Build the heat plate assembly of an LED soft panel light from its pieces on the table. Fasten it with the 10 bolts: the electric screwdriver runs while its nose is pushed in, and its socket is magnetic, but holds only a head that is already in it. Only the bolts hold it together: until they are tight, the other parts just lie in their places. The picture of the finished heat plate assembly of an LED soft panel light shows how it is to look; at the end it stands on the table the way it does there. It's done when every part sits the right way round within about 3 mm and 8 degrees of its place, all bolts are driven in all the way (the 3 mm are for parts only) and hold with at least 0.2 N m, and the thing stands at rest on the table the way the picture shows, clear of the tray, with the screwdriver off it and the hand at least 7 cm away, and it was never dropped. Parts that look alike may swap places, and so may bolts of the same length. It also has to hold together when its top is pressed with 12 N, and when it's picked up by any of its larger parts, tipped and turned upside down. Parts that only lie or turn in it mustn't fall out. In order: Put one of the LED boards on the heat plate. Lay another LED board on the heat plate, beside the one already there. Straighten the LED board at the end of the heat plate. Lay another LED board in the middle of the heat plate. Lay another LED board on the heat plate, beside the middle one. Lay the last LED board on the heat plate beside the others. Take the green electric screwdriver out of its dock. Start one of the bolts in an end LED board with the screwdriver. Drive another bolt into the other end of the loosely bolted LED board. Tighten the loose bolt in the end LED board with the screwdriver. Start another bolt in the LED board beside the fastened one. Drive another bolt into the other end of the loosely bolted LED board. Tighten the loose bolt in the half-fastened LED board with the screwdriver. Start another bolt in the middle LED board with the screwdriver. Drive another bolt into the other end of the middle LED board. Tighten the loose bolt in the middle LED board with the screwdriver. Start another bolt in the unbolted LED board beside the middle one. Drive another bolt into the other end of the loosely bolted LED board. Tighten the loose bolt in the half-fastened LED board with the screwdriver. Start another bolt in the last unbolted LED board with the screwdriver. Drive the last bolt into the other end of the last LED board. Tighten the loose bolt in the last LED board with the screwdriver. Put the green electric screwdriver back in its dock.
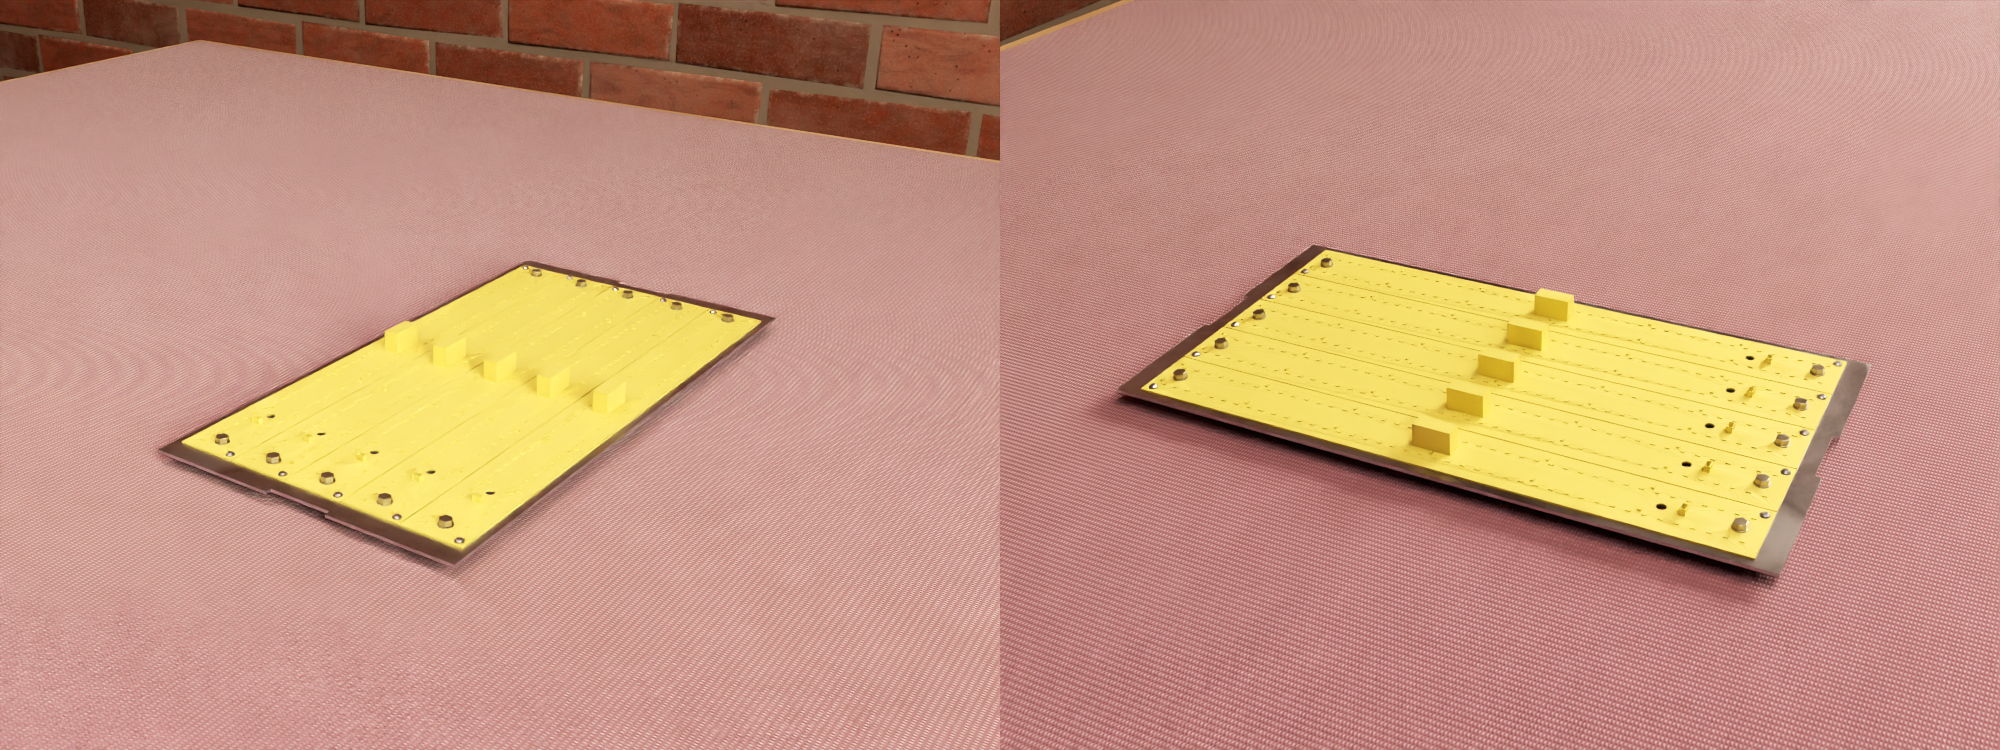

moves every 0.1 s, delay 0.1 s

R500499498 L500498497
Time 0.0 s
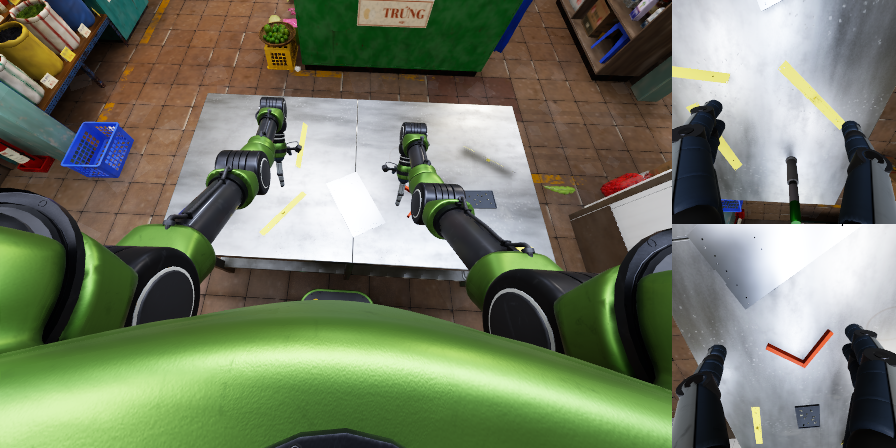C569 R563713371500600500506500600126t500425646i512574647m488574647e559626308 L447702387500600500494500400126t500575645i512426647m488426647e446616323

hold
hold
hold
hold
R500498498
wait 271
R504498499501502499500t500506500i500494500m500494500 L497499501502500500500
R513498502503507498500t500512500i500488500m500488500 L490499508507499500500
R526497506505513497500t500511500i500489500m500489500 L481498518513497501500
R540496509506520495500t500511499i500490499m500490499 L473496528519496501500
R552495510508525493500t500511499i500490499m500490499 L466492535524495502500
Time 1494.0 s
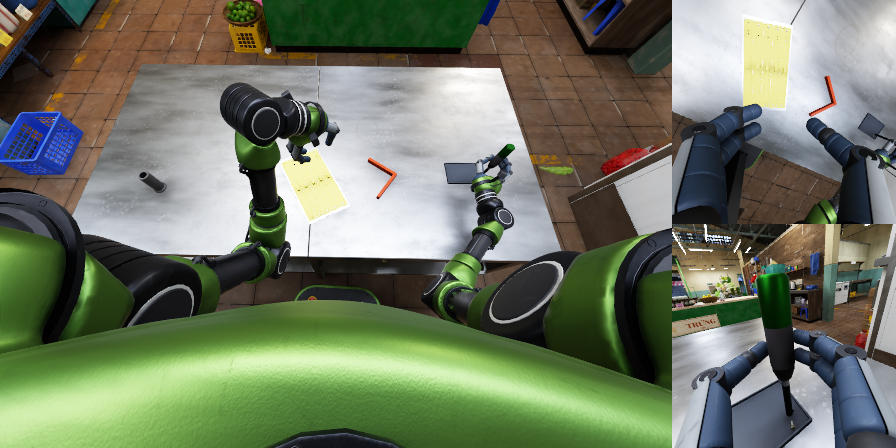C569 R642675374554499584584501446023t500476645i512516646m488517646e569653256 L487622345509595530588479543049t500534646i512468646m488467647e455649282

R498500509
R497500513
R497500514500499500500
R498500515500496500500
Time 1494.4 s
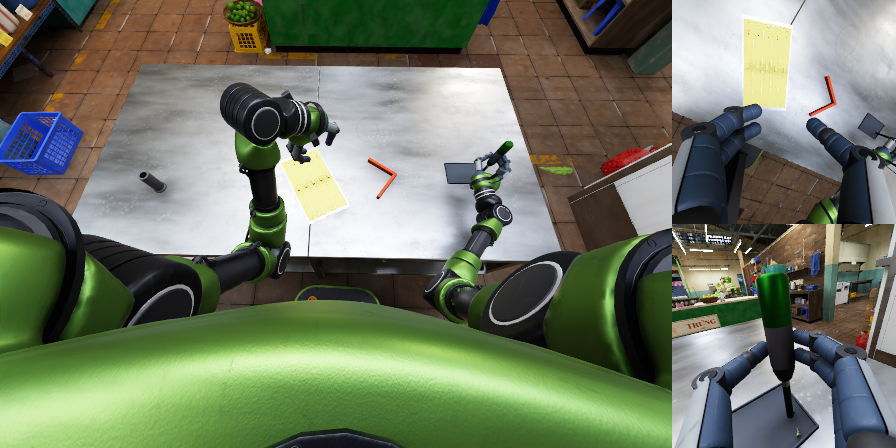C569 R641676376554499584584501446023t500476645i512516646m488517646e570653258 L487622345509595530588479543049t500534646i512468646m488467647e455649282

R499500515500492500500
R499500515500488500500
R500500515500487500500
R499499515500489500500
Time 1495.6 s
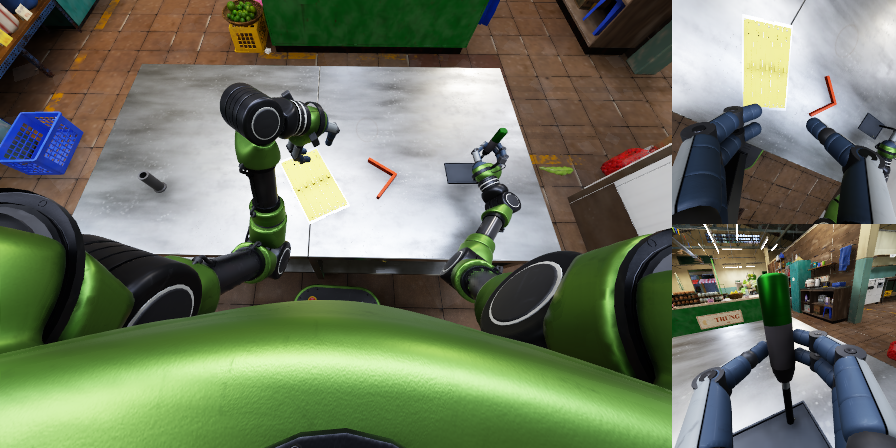C569 R640676389538499593593501462023t500476645i512517647m488517646e581647270 L487622344509595530588479543049t500534646i512468646m488467647e455649282

R500494499
R500490499
R499486499
R499484498
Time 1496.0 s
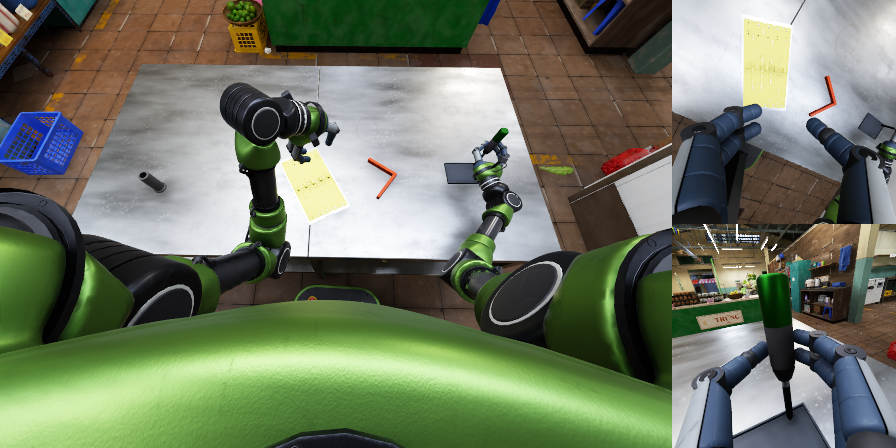C570 R640674389538499593593501462023t500476645i512517647m488517646e581648270 L487622344508595530588479543049t500534646i512468646m488467647e455649282

R498486498
R499490498
hold
hold
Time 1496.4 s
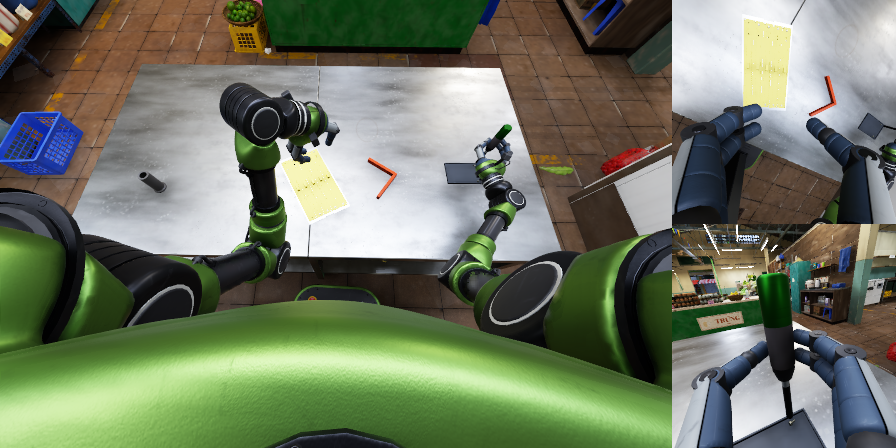C569 R640670389538499593593501462023t500476645i512517647m488517646e580648269 L487622344509595530588479543049t500534646i512468646m488467647e455649282

hold
hold
hold
hold
hold
hold
hold
hold
hold
Ri500481492
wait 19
Rt500520493
hold
hold
hold
hold
hold
hold
hold
hold
hold
hold
hold
hold
hold
hold
R499497499501500500500
R499496498502501500500
R499500497503501499500
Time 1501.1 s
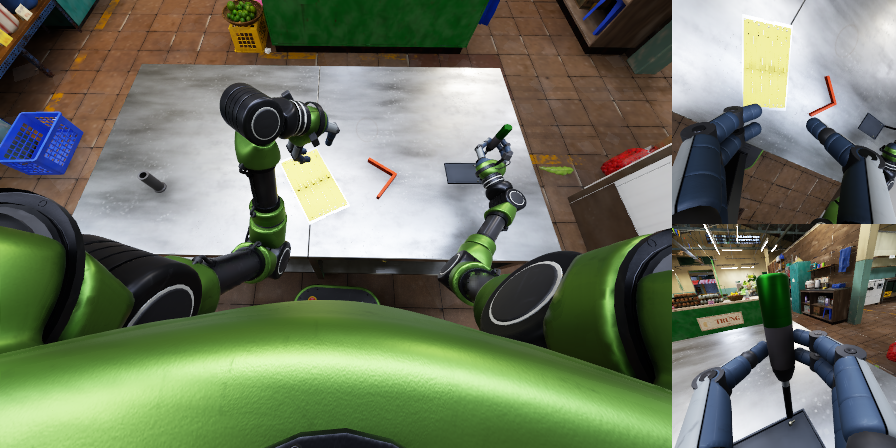C570 R640670389538499593593501462023t500476645i512516647m488517646e580648268 L487622344509595530588479543049t500534646i512468646m488467647e455649282

R499506496
R499507496
R500504497501500500500
hold
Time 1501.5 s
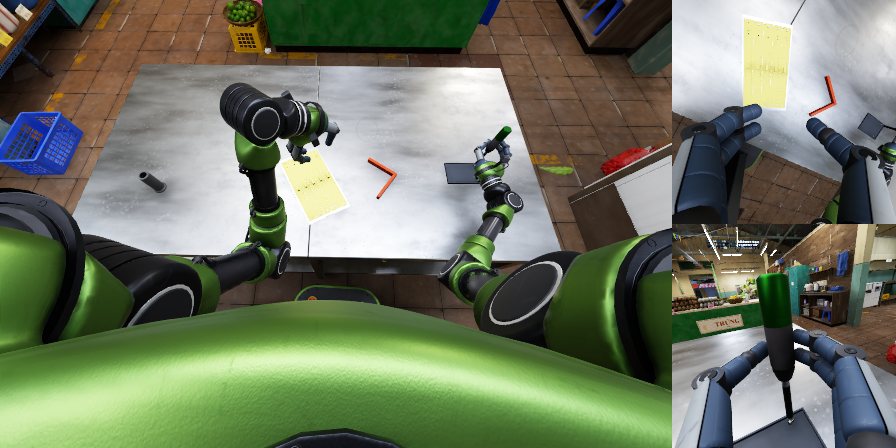C569 R640672388538496592592501462023t500476645i512516647m488517646e580648268 L487622344509595530588479543049t500534646i512468646m488467647e455649282

hold
hold
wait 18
Ri500481491
hold
